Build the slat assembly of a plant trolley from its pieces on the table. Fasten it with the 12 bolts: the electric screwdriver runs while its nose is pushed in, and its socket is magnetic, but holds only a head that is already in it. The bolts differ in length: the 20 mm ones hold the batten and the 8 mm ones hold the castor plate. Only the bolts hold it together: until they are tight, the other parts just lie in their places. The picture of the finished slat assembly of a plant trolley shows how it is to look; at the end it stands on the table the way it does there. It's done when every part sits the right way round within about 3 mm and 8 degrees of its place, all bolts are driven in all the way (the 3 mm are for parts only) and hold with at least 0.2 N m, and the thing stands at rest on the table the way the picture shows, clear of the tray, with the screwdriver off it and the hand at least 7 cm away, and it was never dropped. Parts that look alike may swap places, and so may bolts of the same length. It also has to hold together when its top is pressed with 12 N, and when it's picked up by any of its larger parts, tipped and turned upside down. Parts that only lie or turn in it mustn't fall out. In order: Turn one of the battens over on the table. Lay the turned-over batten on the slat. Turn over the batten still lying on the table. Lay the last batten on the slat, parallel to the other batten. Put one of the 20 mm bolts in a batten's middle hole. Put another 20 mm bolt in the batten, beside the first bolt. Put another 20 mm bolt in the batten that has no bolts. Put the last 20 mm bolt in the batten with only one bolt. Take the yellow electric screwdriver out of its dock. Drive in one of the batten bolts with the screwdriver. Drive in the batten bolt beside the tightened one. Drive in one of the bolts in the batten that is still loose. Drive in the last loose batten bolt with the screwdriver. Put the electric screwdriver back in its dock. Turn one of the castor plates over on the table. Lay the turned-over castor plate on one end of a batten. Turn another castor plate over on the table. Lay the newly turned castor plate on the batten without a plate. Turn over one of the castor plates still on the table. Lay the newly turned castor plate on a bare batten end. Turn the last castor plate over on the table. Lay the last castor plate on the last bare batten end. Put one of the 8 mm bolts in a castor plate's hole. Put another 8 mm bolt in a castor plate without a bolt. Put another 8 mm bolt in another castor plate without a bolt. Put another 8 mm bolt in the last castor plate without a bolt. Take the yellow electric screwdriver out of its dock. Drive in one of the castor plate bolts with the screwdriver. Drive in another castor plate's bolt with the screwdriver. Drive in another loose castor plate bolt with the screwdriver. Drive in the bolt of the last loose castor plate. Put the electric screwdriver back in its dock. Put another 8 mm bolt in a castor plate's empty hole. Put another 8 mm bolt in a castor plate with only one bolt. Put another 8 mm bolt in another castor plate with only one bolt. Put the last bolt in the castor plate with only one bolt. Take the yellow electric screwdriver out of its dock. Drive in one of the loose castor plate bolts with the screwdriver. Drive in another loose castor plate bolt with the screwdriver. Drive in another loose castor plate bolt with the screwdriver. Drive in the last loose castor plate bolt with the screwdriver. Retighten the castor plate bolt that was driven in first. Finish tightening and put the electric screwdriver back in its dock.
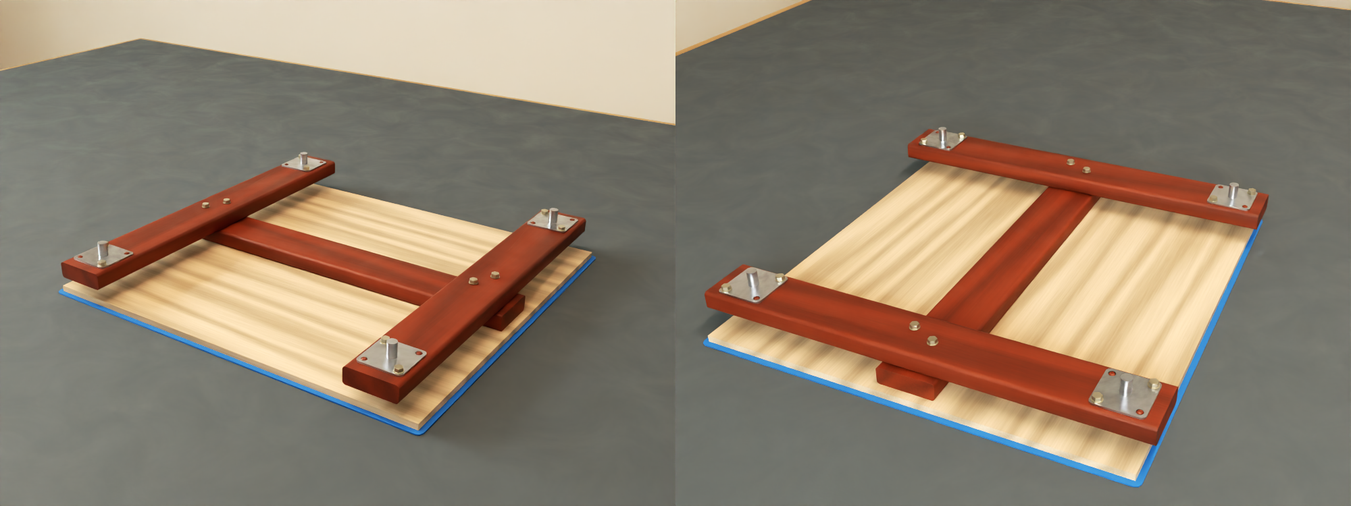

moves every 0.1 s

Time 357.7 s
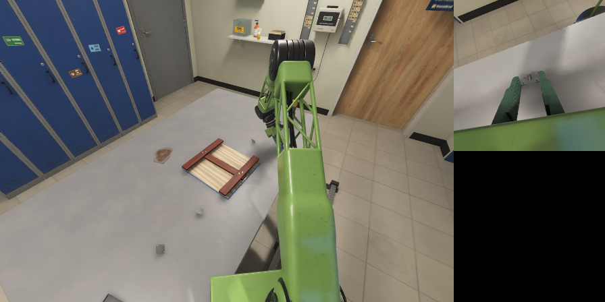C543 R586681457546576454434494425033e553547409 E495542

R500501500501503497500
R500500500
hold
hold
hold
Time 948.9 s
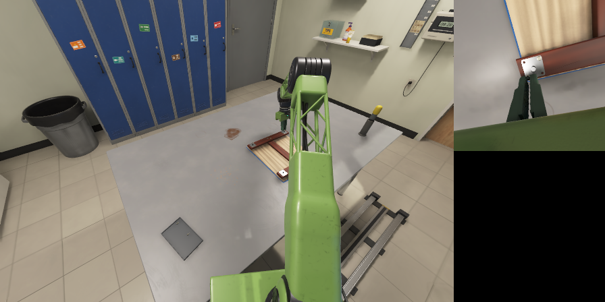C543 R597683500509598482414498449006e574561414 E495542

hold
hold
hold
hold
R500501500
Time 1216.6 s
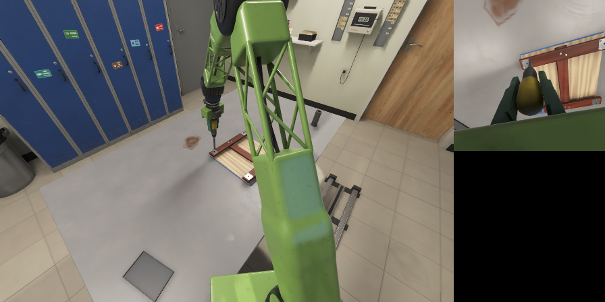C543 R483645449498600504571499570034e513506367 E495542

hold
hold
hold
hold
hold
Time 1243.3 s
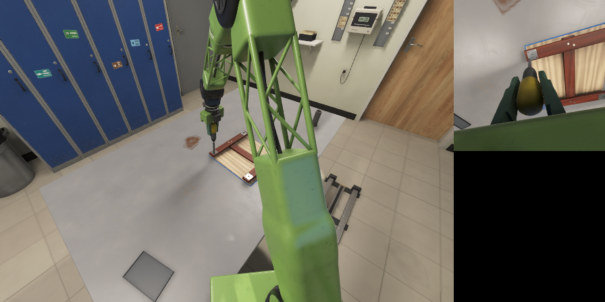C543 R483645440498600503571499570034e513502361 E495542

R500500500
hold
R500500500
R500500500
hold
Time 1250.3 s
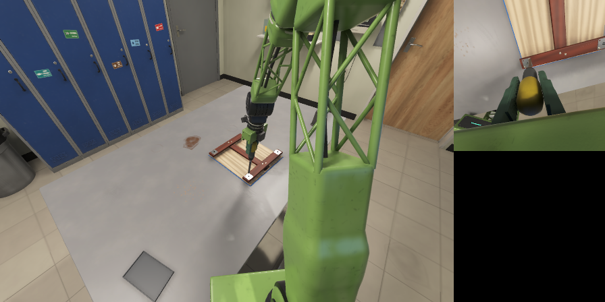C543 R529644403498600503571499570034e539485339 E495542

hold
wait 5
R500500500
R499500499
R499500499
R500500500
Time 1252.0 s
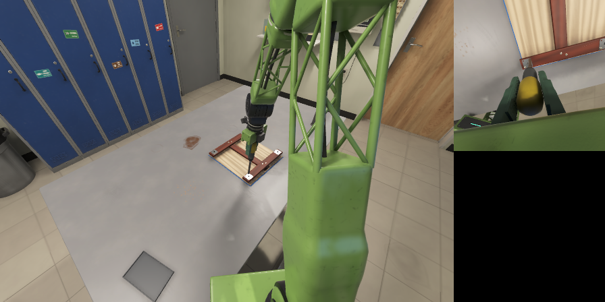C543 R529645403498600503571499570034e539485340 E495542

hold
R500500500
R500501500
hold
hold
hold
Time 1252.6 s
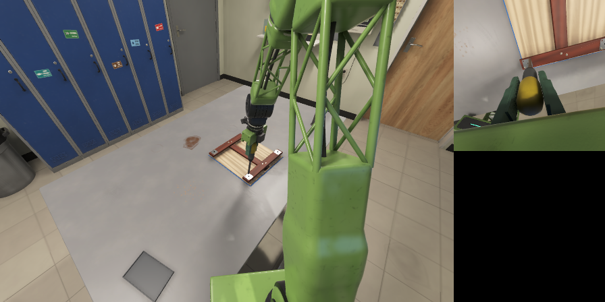C543 R529645403498600503571499570034e539485341 E495542

hold
hold
hold
hold
R500499500
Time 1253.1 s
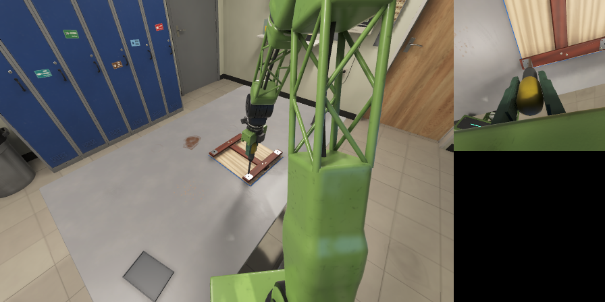C543 R529645403498600503571499570034e539485341 E495542

R500501500
R500502500
R500503500
hold
hold
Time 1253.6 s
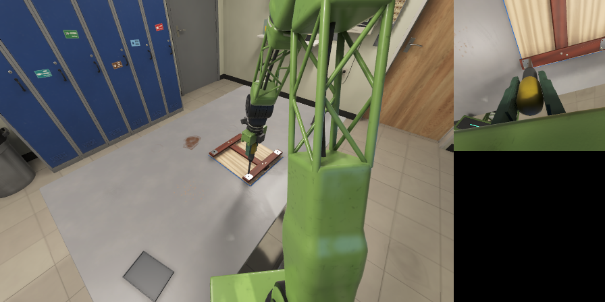C543 R529646403498600504571499570034e539485341 E495542

R500503500
hold
hold
hold
hold
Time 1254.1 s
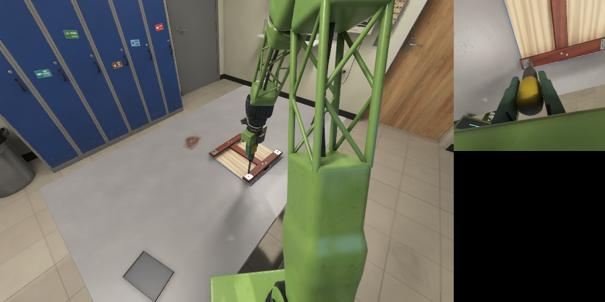C543 R529646403498600504571499570034e539485341 E495542

hold
hold
hold
hold
hold
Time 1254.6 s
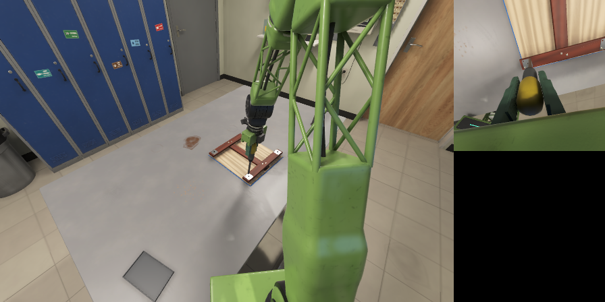C543 R529646403498600504571499570034e539485341 E495542

hold
hold
hold
hold
hold
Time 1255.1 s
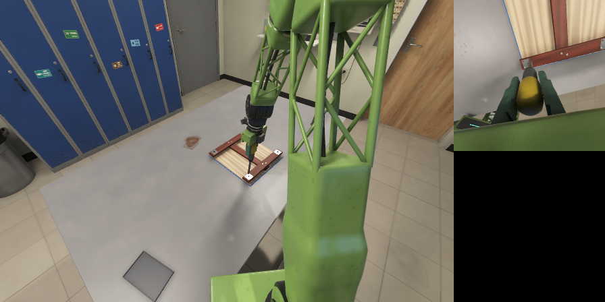C543 R529646403498600504571499570034e539485341 E495542

hold
hold
hold
hold
hold
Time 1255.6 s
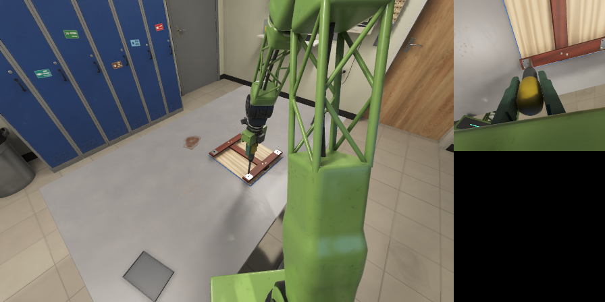C543 R529646403498600504571499570034e539485341 E495542

hold
hold
hold
hold
hold
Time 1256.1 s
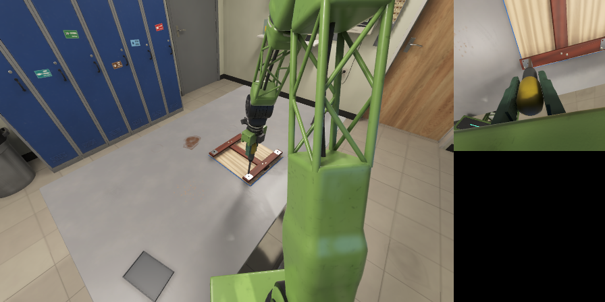C543 R529646403498600503571499570034e539485341 E495542

hold
hold
hold
hold
hold
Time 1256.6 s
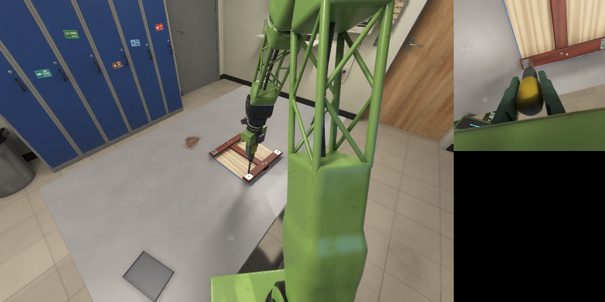C543 R529646403498600503571499570034e539485341 E495542

hold
hold
hold
hold
hold
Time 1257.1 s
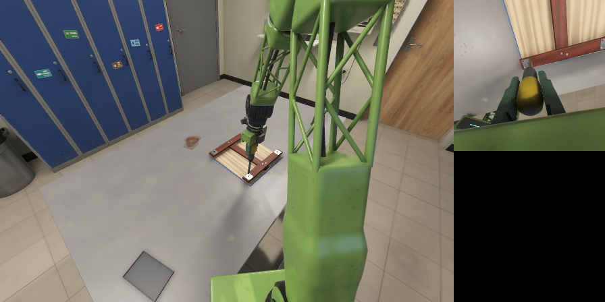C543 R529646403498600503571499570034e539485341 E495542

hold
hold
hold
hold
hold
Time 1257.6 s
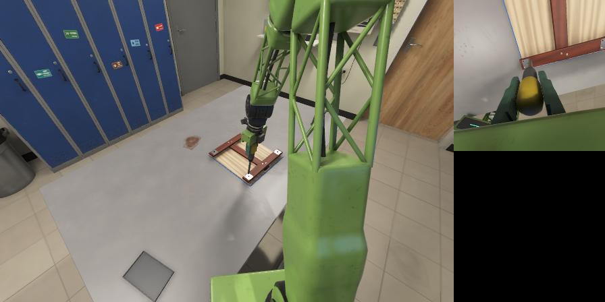C543 R529646403498600503571499570034e539485341 E495542

hold
hold
hold
hold
hold
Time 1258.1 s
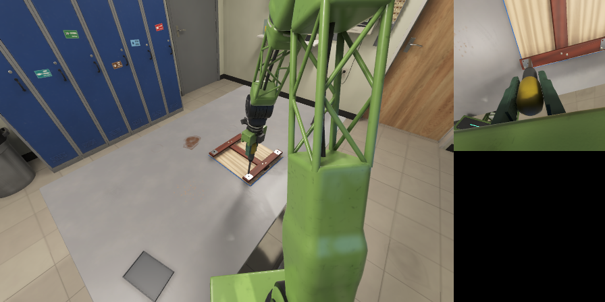C543 R529646403498600503571499570034e539485341 E495542

hold
R500500500
R499497500
R499495500
R500492499
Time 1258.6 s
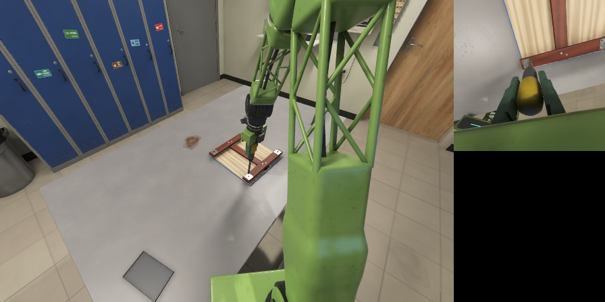C543 R529645403499600503571499570034e539485340 E495542

R501485498
R501483494
R501490483
R501498476
R501505481
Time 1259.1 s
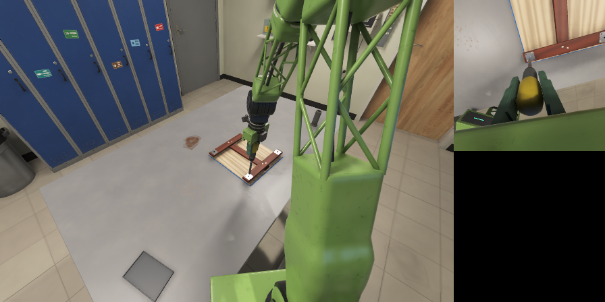C543 R529640396498600504571499570034e540481332 E495542

R500508489
R500505496
hold
hold
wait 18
R500500500
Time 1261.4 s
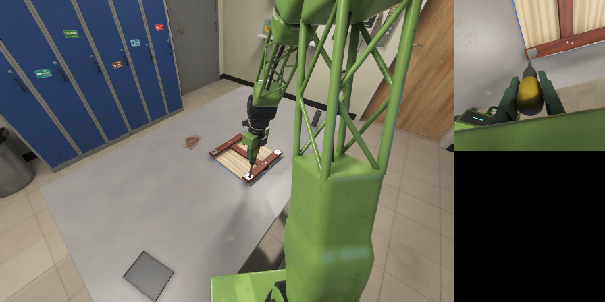C543 R529642393498600503571499570034e539481332 E495542

R500502501
R499503502
R500504501
hold
hold
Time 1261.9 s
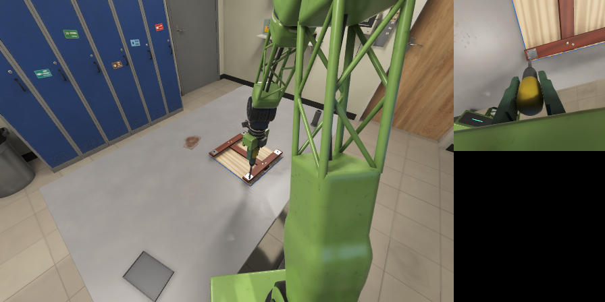C543 R529644394498600503571499570034e539482334 E495542

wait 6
R499500500
R499501500
hold
hold
hold
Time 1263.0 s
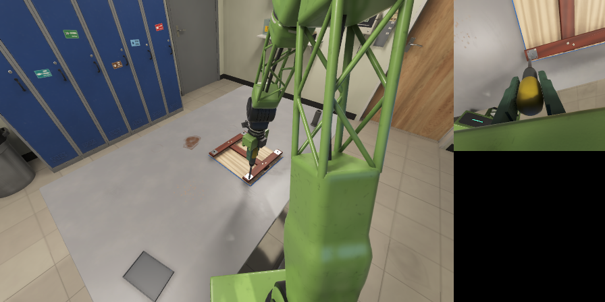C543 R529644394498600503571499570034e539482335 E495542

R500500500
R500501500
hold
hold
R500500500
hold
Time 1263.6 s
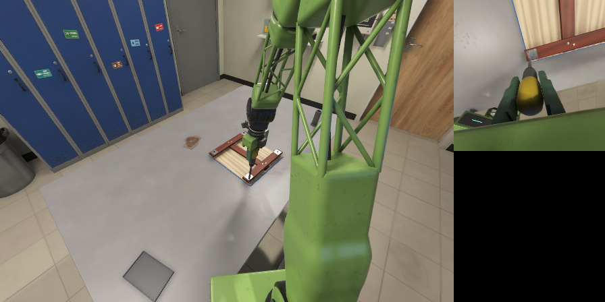C543 R529645394498600503571499570034e539483335 E495542

hold
R500500500
hold
R500501500
hold
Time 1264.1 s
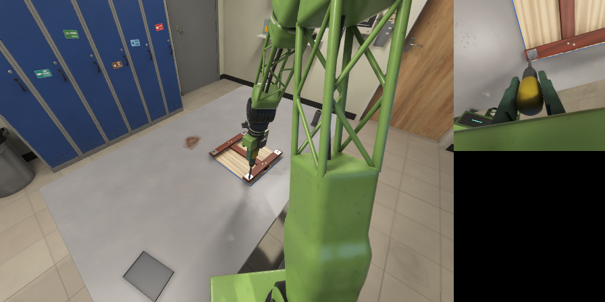C543 R529645394498600503571499570034e539483335 E495542

hold
hold
hold
hold
hold
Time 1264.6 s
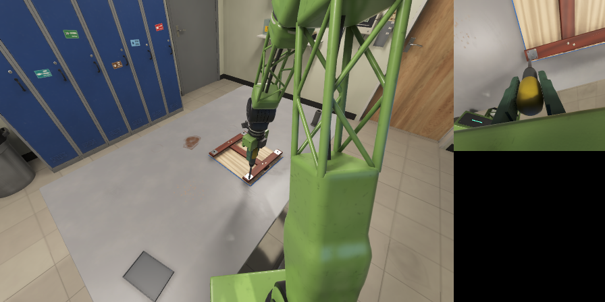C543 R529645394498600503571499570034e539483335 E495542

hold
R500502500
R500503500
hold
R500502500
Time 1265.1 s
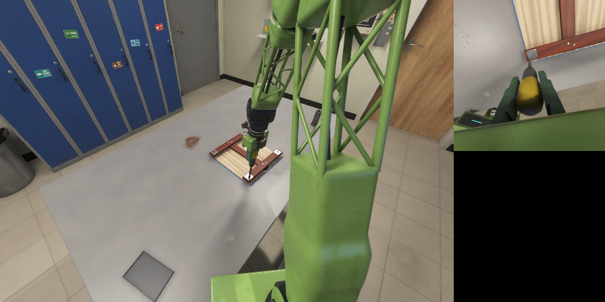C543 R529645394498600504571499570034e539483336 E495542

R500503500
hold
hold
hold
hold
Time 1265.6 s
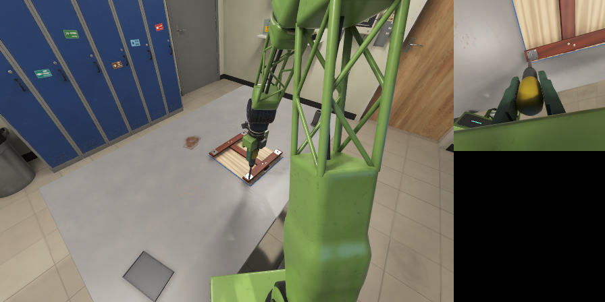C543 R529645394498600504571499570034e539483336 E495542

hold
hold
hold
hold
R501503500
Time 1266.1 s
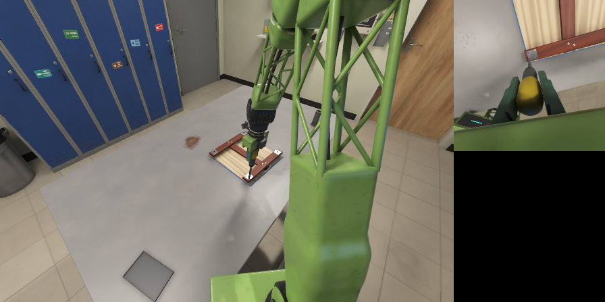C543 R529645394498600504571499570034e539483336 E495542

hold
R500503500
R500503499500500499500
hold
hold
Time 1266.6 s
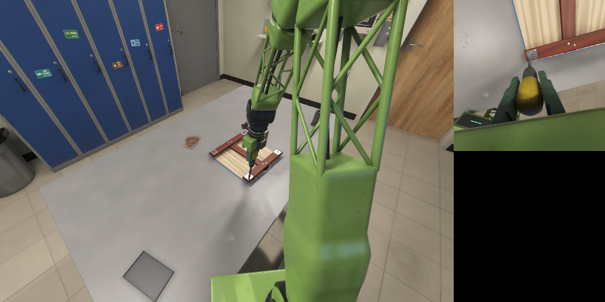C543 R529646394498600504571499570034e539483337 E495542

hold
hold
hold
hold
hold
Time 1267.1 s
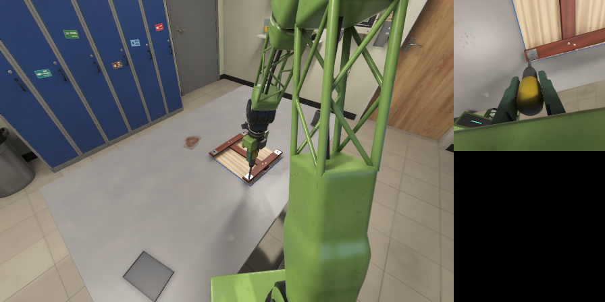C543 R529646394498600503571499570034e539483337 E495542

hold
hold
R500502500
R500499500
R500496500
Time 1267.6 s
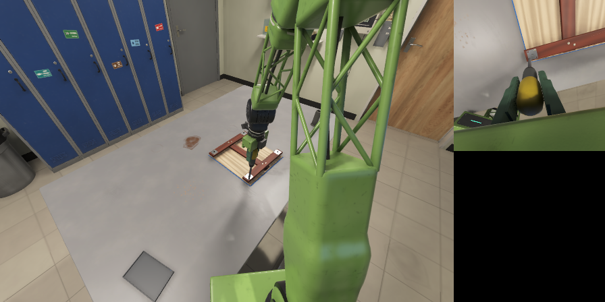C543 R529645394498600503571499570034e539483336 E495542

R500495500
R501491501
R503485503
R508483508
R518485518
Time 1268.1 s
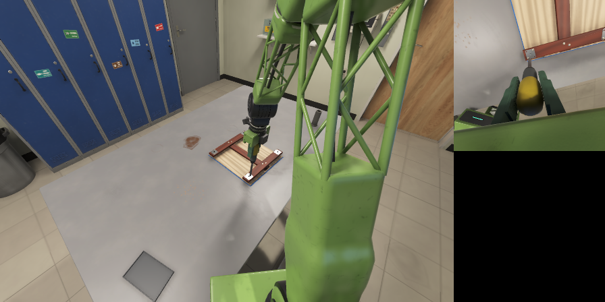C543 R531640396499600503571499570034e540481332 E495542

R527488527
R532490531
R534492532
R535495531
R534498531
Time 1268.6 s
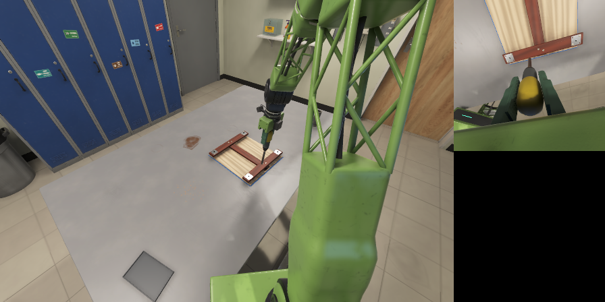C543 R548635412498600503571499570034e549483338 E495542

R534501532
R535505533
R535507532
R532509531
R528512529
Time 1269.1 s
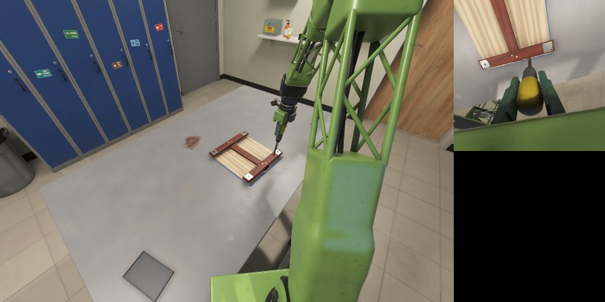C543 R567638430498600503571499570034e560491351 E495542

R524512525
R518509518
R511505511
R504502505
hold
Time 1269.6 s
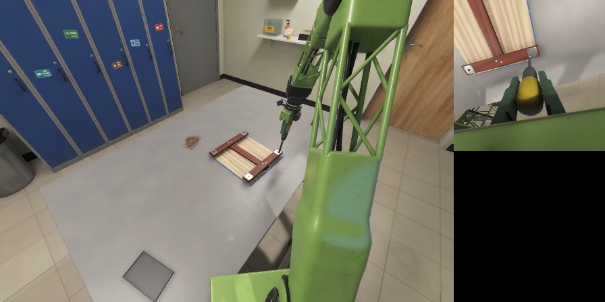C543 R576642439498600503571499570034e565497359 E495542

hold
hold
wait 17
R501499501
R501500502
R500502502
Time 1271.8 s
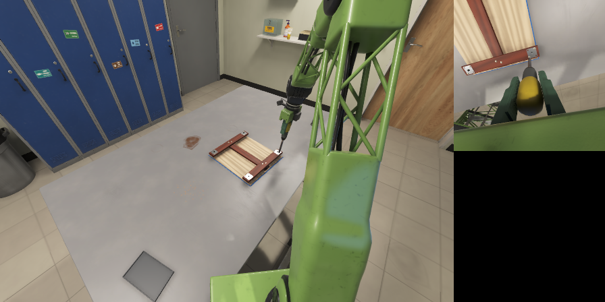C543 R576642440498600503571499570034e565497359 E495542

R500502501
R500501500
hold
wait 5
R500500500
hold
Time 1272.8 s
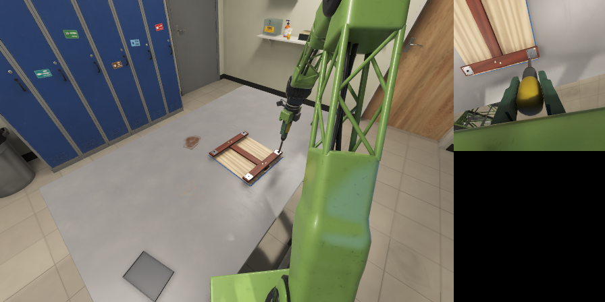C543 R576643440498600503571499570034e565497360 E495542

R500500500
R500500500
R500501500
hold
hold
R500500500
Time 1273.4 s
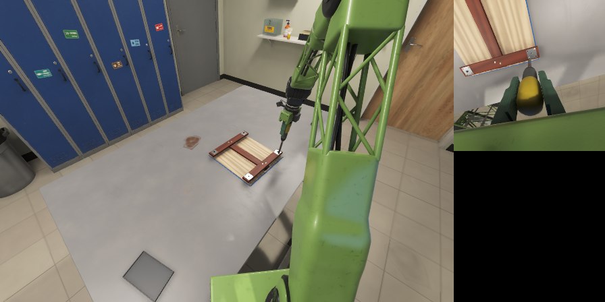C543 R576644440498600503571499570034e565498361 E495542

hold
R500500500
R500500499
R500501500
hold
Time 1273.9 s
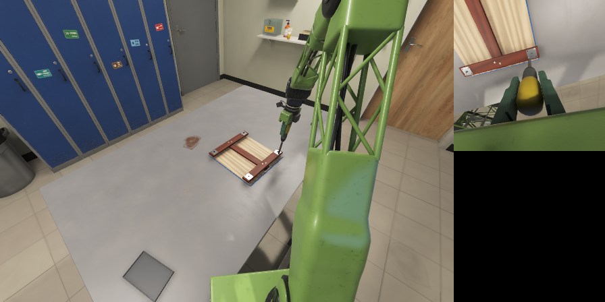C543 R576645440498600503571499570034e565498361 E495542

hold
hold
hold
hold
hold
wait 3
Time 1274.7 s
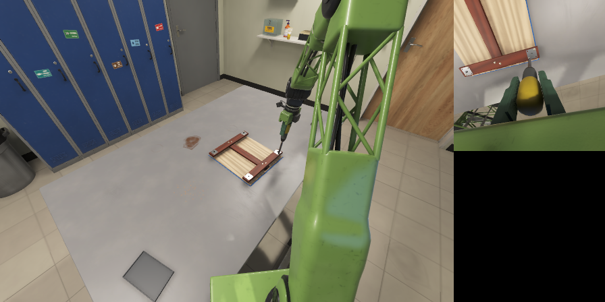C543 R576645440498600503571499570034e565498361 E495542

R500500499
R500502499
hold
R499503500
R499504500
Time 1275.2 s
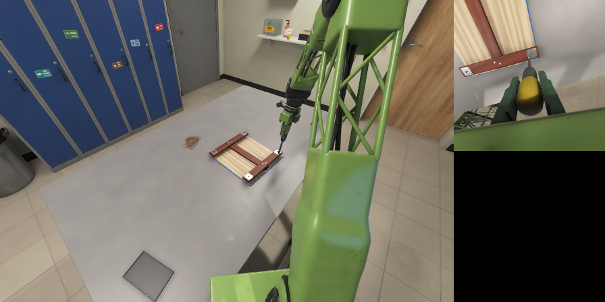C543 R576645440499600504571498570034e565498361 E495542

hold
hold
R500503500
hold
R501503499
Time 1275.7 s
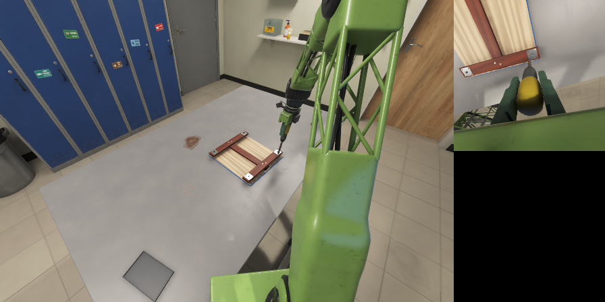C543 R575645440498600504571499570034e565498361 E495542

hold
hold
hold
hold
R501503500
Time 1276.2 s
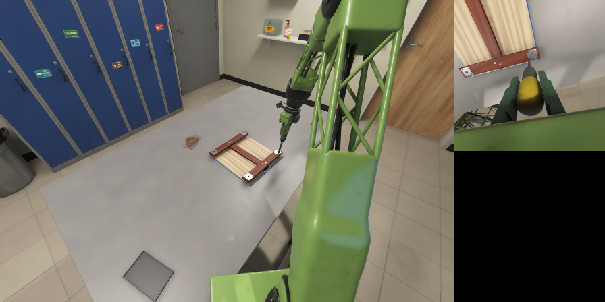C543 R575646440498600504571499570034e565498361 E495542

hold
R500504499
hold
hold
R501503500
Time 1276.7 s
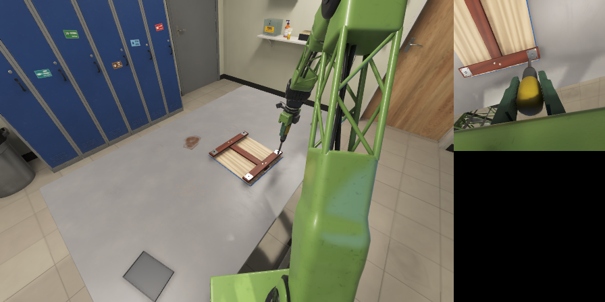C543 R575646440498600504571498571034e565498362 E495542

hold
hold
hold
hold
hold
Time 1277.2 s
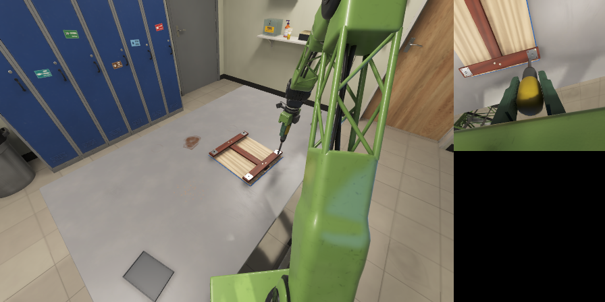C543 R575646440498600504571499570034e565499362 E495542

hold
hold
R501501500
R501498500
R500497500
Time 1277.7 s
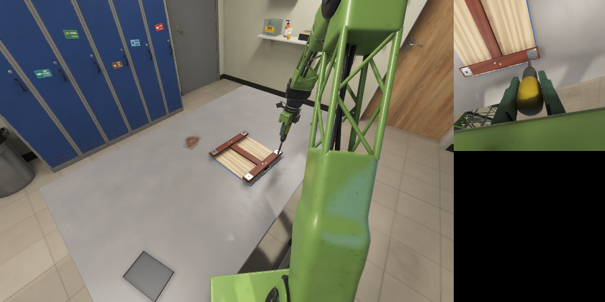C543 R575645440498600504571499570034e565498361 E495542

R500495500
R500487501
R501482503
R500487513499500499500
R500495520
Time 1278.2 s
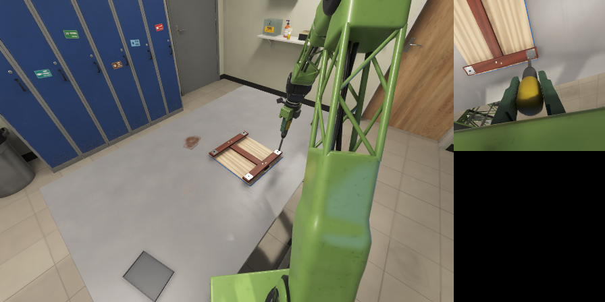C543 R575640443499600503571499570034e564497360 E495542

R500503518
R501507511
R500506505
hold
hold
